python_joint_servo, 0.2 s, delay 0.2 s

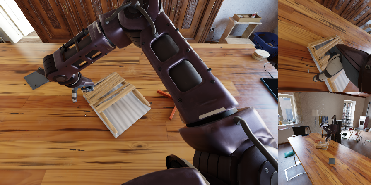R joints 109 3 -121 90 89 -69 134, 502 68 134, -12 30 -95, 69 -66 -30, 51, tips 13 -5 104, 13 80 106, 5 36 63, -8 34 55, -18 33 50. Torso joints 606. Base. Head -24 53. Camera 119 -31 559, 55 -24 -80, -41 -91 0
arm.servo_j([1.899, 0.048, -2.104, 1.577, 1.559, -1.199, 2.338])
arm.gripper.move(0.051)
arm.move_thumb(0.013, -0.005, 0.104)
arm.move_index(0.013, 0.080, 0.106)
arm.move_middle(0.005, 0.036, 0.063)
arm.move_ring(-0.008, 0.034, 0.055)
arm.move_little(-0.018, 0.033, 0.050)
torso.move(0.606)
base.move(0.000, 0.000, 0.000)
head.move(-0.419, 0.926)

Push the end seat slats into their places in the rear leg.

arm.servo_j([1.803, -0.055, -2.059, 1.498, 1.419, -1.278, 2.364])
arm.move_index(0.013, 0.084, 0.105)
arm.move_ring(-0.008, 0.034, 0.056)
arm.move_little(-0.018, 0.033, 0.049)
torso.move(0.604)
